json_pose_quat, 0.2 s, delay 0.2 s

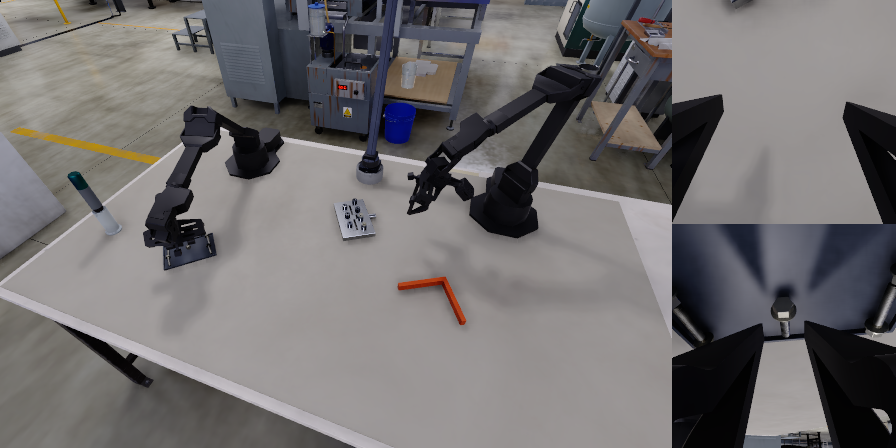R 523 -420 33, -40 -31 -87, 62 -79 0, 22. L 238 192 113, 1 -32 -95, -100 0 -1, 66. Camera 967 231 738, -66 -25 -71, -34 94 -2
{"right": {"position": [0.523, -0.420, 0.033], "rotation": [0.083, 0.913, 0.316, -0.246], "gripper": 0.022}, "left": {"position": [0.238, 0.192, 0.113], "rotation": [0.110, 0.699, -0.697, 0.116], "gripper": 0.066}}

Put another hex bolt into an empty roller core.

{"right": {"position": [0.523, -0.420, 0.031], "rotation": [0.082, 0.912, 0.317, -0.247]}, "left": {"rotation": [0.111, 0.699, -0.697, 0.115]}}
